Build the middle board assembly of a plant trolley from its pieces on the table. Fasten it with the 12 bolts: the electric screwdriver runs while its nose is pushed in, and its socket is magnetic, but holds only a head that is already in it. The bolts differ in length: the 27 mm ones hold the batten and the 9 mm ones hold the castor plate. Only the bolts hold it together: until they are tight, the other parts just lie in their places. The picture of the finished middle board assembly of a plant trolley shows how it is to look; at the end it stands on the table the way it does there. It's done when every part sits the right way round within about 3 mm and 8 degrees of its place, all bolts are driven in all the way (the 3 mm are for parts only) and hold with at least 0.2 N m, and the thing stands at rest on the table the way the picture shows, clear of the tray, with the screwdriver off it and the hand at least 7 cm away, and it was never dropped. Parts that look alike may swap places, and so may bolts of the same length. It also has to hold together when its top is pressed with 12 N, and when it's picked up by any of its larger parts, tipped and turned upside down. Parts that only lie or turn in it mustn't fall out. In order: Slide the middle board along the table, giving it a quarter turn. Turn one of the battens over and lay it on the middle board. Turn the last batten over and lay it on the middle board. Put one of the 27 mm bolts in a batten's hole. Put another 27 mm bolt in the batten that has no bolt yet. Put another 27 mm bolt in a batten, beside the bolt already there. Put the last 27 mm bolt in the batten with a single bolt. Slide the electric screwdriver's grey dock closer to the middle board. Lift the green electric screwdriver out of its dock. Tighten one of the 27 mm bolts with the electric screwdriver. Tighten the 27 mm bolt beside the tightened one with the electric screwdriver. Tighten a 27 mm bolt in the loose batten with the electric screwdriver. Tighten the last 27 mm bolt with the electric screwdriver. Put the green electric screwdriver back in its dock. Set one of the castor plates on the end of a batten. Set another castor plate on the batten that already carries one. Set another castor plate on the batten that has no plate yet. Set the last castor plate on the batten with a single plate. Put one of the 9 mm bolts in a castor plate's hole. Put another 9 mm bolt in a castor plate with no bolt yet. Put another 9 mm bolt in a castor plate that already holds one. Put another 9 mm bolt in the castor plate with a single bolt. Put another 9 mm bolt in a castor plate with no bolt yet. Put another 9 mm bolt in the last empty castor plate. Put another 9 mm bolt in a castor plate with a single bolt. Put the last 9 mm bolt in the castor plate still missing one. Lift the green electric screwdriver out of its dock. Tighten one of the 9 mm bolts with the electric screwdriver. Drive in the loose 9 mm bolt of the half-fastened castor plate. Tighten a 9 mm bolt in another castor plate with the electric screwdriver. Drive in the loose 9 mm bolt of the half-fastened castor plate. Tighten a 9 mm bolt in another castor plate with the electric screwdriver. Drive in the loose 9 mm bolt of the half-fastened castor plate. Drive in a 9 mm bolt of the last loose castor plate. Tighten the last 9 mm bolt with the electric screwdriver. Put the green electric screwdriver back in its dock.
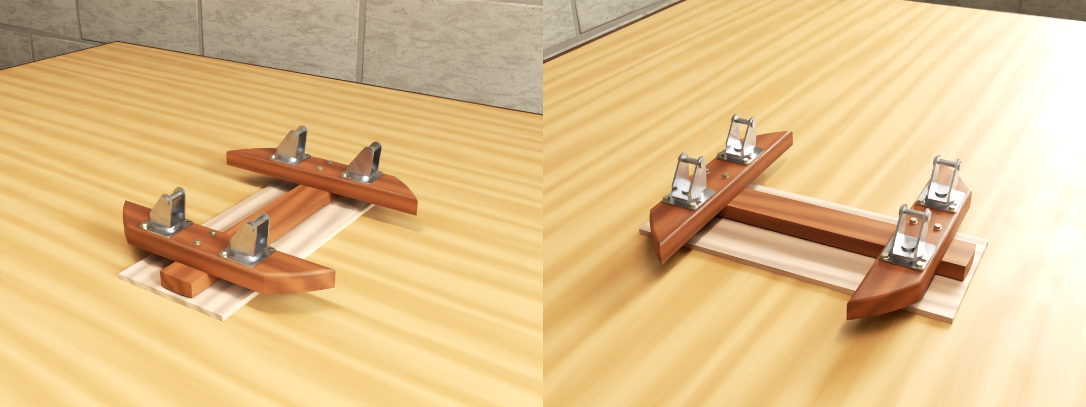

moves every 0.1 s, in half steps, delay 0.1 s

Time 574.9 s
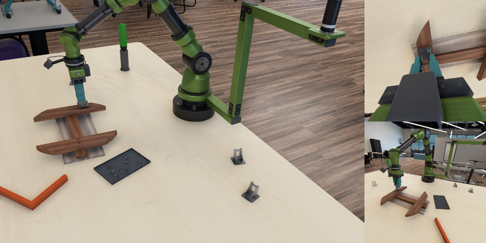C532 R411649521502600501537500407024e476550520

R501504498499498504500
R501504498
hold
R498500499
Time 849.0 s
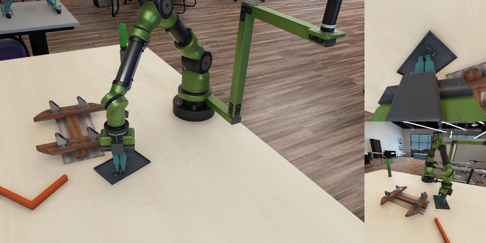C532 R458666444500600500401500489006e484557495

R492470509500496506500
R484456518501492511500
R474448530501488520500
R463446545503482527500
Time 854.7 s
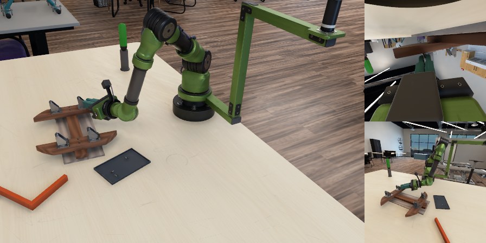C532 R416652519424521561440512421006e486567482

hold
R498500499
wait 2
R500502500495500503500
R502502501492500506500
R502502501492500506500
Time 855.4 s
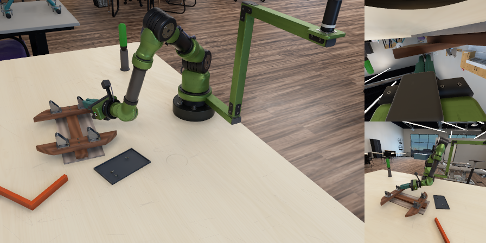C532 R416652519424522561439510421006e486567482

R502500501493500505500
hold
R500500500499500502500
hold
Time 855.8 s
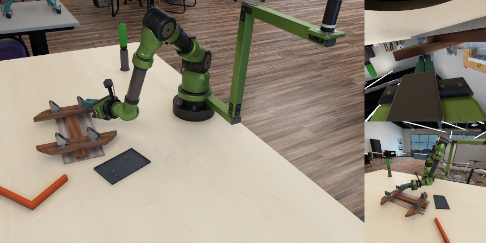C532 R416652519423522560439504421006e486566482

hold
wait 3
R500500500500500500514
R500500500500500500507
hold
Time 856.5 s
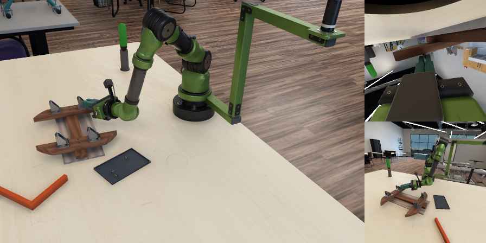C532 R416652519423522560439504421006e486567482

hold
hold
hold
hold
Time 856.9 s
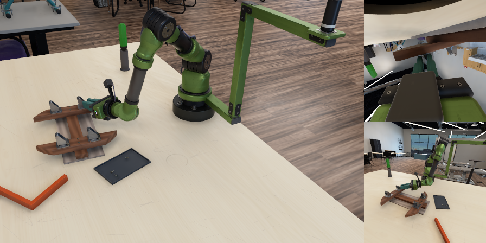C532 R416652519423522560439504421013e486567482

hold
hold
hold
hold
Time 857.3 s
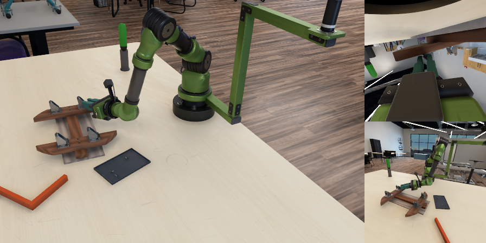C532 R416652519423522560439504421013e486567482

hold
hold
hold
hold
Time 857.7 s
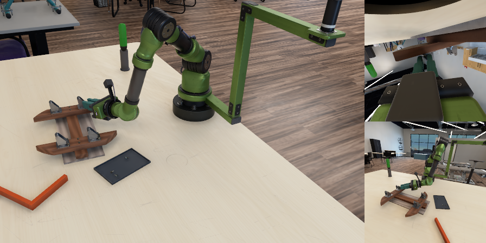C532 R416652519423522560439504421013e486567482

hold
hold
hold
hold
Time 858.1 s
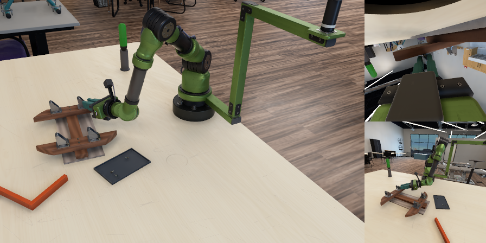C532 R416652519423522560439504421013e486567482

hold
hold
hold
hold
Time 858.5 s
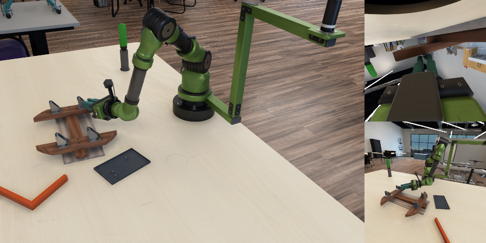C532 R416652519423522560439504421013e486567482

hold
hold
hold
hold
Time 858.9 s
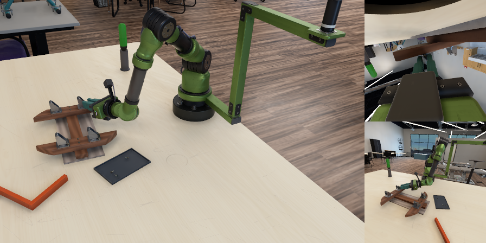C532 R416652519423522560439504421013e486567482

hold
hold
hold
hold
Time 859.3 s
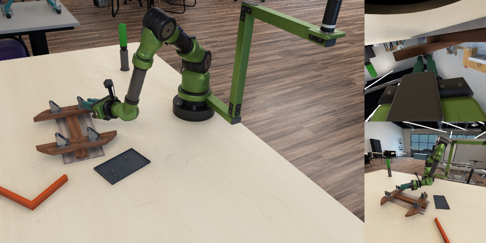C532 R416652519423522560439504421013e486567482

hold
hold
hold
hold
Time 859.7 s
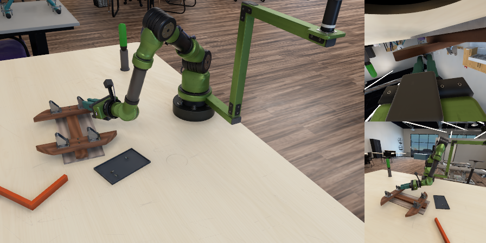C532 R416652519423522560439504421013e486567482

hold
hold
hold
hold
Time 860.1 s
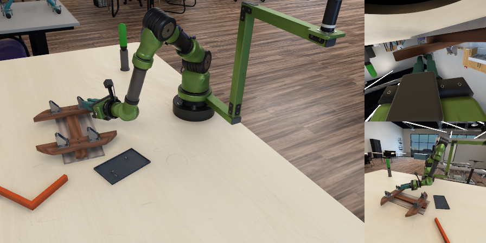C532 R416652519423522560439504421013e486567482

hold
hold
hold
hold
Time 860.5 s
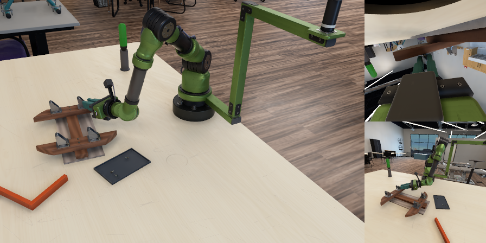C532 R416652519423522560439504421013e486567482

hold
hold
hold
hold
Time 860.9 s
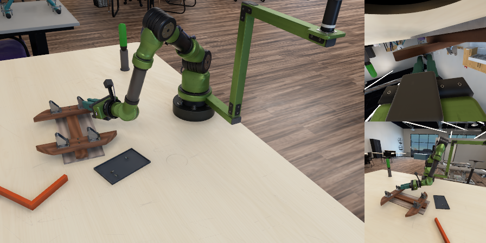C532 R416652519423522560439504421013e486567482

hold
hold
hold
hold
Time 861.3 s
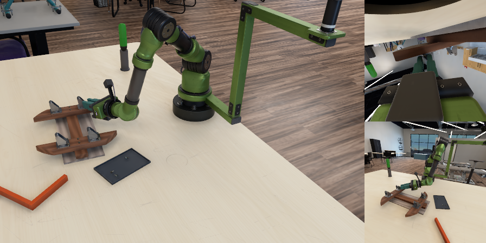C532 R416652519423522560439504421013e486567482

hold
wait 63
R504498498
R508496494
R513484488
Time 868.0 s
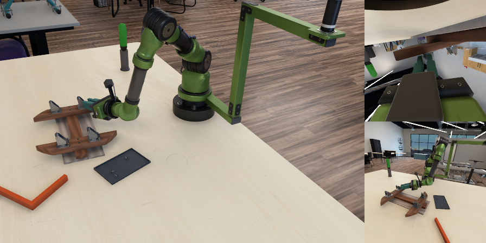C532 R417652519423522560439504421013e486566482

R517470483500498497500
R518464473498494490500
R517466462495490482500
R520480443491482471500
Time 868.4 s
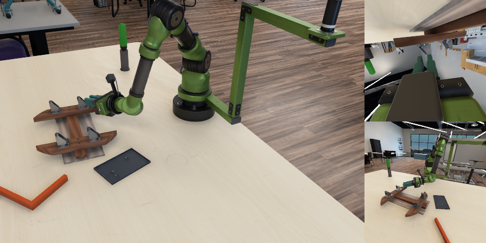C532 R420646513422527557442506419013e491560486

R525496426488474460500
R534512416488468450500
R542522409488464444500
R551522406491460441500
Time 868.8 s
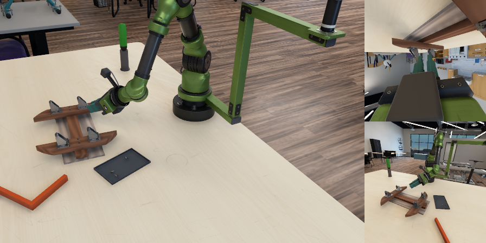C532 R427646497426556538464514408013e498548499

R558518407491458441500
R565518411493456441500
R571518416495454442500
R577516421496454441500
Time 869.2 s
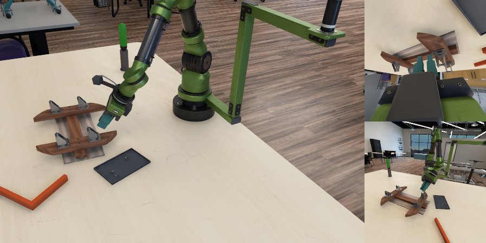C532 R440650477450585513502516401013e500542510

R580512427498454442500
R581512435499456443500
R577514445501460448500
R556520464500470463500
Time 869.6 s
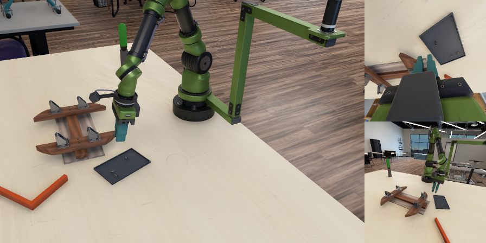C532 R457652461486599501540506408013e494543512

R529526483499484480500
R512520495
R503510500501500496500
hold
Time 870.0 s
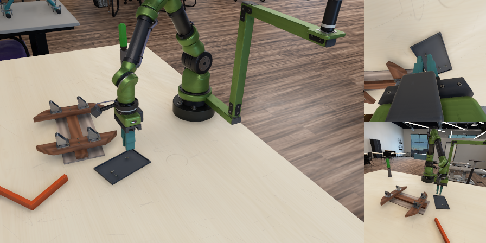C532 R463656457499600499550500413013e488546510

hold
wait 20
R497502500
R494508498500502500500
R488518495500504500500
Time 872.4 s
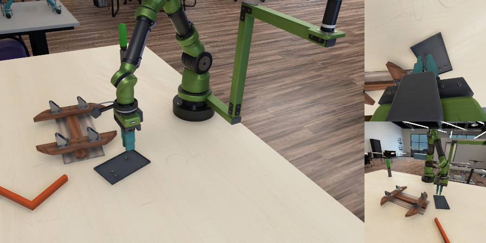C532 R463657458500600500550500413013e487547510

R482528490499506502500
R480532490499506502500
R483530493500504500500
R488526495500504500500
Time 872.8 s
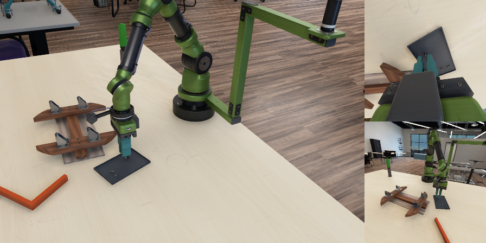C532 R460662456500600500546500411013e483550506

R494520498
R498512499
R500508500
hold
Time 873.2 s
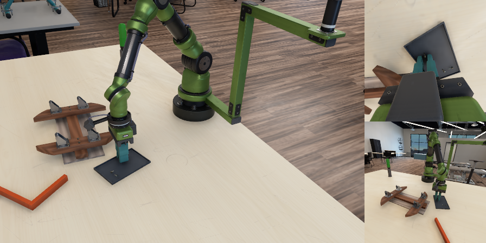C532 R458667455500600500545500411013e481553504

hold
R500502500500500500487
hold
hold
hold
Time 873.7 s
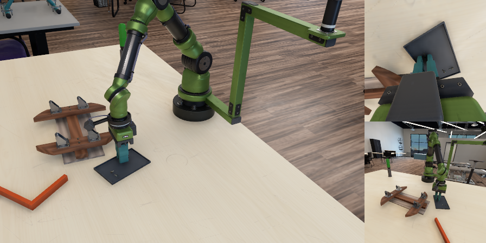C532 R458667455500600500545500411011e481553504

hold
hold
hold
hold
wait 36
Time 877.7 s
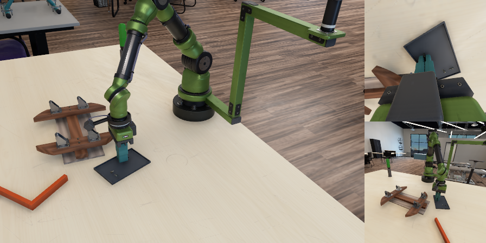C532 R458667455500600500545500411006e481553504

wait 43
R502494501
R502486501
R492470503499504504500
R481454510496508510500
R463442521493512520500
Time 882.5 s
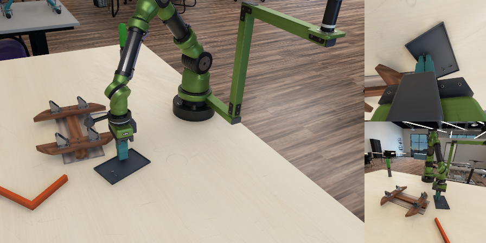C532 R457664456499600499544500410006e482551505

R445438532489518530500
R429438541487524536500
R418438548487528542500
R411444555487530548500
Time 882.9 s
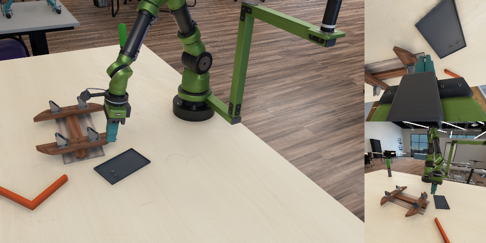C532 R446650462478597493531500405006e492543514

R410450560489530549500
R417460561492528549500
R427470558494526546500e525498484
R434480557494524543500e518506468
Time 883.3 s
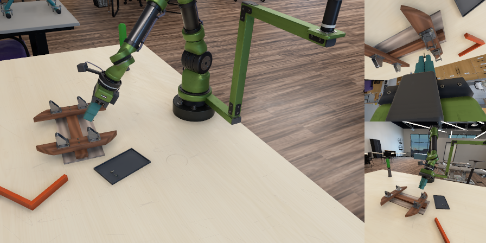C532 R427640475444583494510500400006e501540518

R438488558496524541500e510512453
R439494561498524541500
R436500564500524543500e477530435
R431510570500526548500
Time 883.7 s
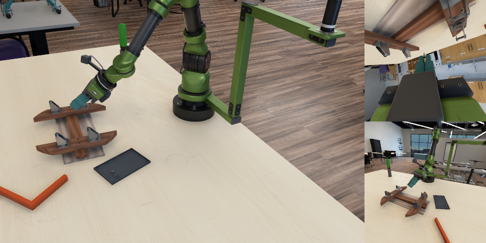C532 R414637488421562505492497400006e503542509

R435518568502524547500
R444526563503520540500
R457532552502516531500
R467536540503512524500
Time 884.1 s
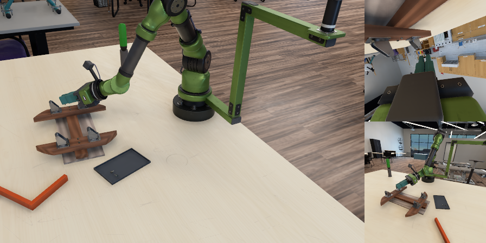C532 R400640503408534520476493403006e492554493

R476534527502508515500
R485530514
R492524506
R495516503
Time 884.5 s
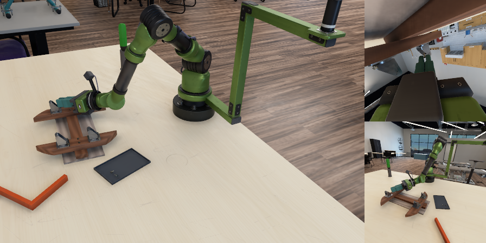C532 R394648510406522527471491405006e483566484

R496508502
hold
hold
hold
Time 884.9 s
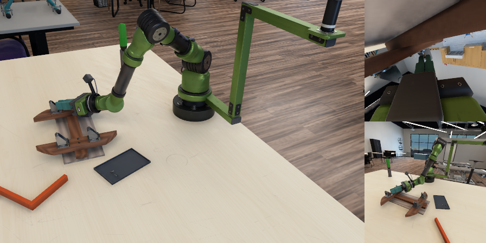C532 R393650510406522527471491405006e482568483

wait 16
R501502498
R501504498
R500506500
R500506500
R500506500
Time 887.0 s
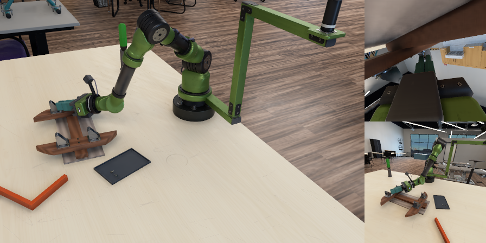C532 R393651510406522527471491405006e482569483

R500504500
R499502502
hold
R502500501
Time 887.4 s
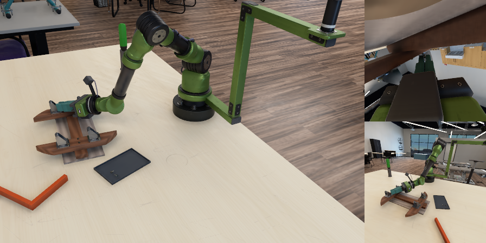C532 R393651510406522527471491405006e481570483

hold
R500500503
hold
hold
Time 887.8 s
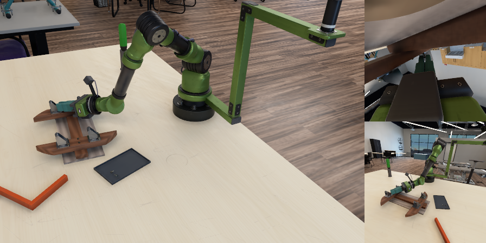C532 R394651510406522527471491405006e481570483

R502502501
hold
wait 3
R498504499504500498500
R498504496510500498500
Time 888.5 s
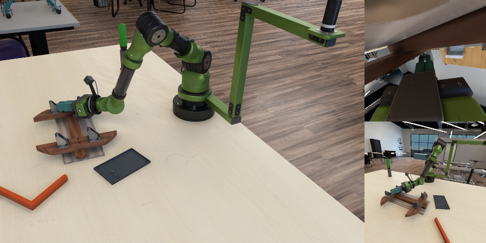C532 R394651510406522527471491405006e481570483

R498504496511500496500
R498504496510500495500
hold
hold
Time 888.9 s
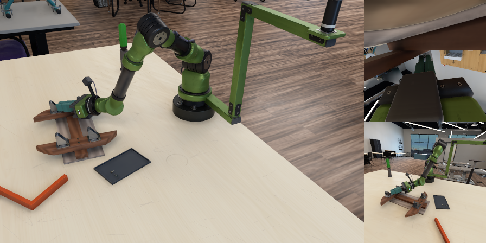C532 R393651510407521529470499405006e482571481

hold
hold
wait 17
R500502497
R500496497
